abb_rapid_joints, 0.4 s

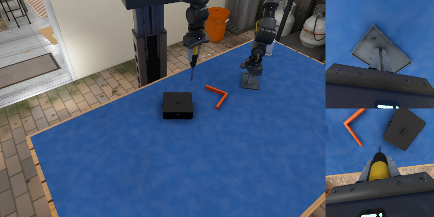R joints 97 -11 -110 92 -68 6 -7, 433 64 247, 0 0 -100, 34 -94 0, 36. L joints 71 48 -121 84 -44 -8 -148, 449 424 17, 0 0 -100, -100 7 0, 6. Torso joints 852. Base. Camera 1326 -392 873, -68 22 -70, 33 94 -2
T_ROB_R: MoveAbsJ [97.3,-11.3,-109.9,92.0,-68.4,6.3,-6.8], vmax, fine, tool0;
T_ROB_R: g_MoveTo 36.2;
T_ROB_L: MoveAbsJ [70.6,48.0,-120.6,84.0,-44.0,-8.5,-147.8], vmax, fine, tool0;
T_ROB_L: g_MoveTo 6.4;
Set_torso [852.4];
Set_base [0.0,0.0,0.0];

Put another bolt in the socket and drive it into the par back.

T_ROB_R: MoveAbsJ [97.4,-11.2,-109.8,92.1,-68.4,6.4,-6.9], vmax, fine, tool0;
T_ROB_R: g_MoveTo 0.2;
T_ROB_L: MoveAbsJ [70.1,48.0,-120.5,83.6,-43.4,-8.6,-147.8], vmax, fine, tool0;
T_ROB_L: g_MoveTo 8.2;
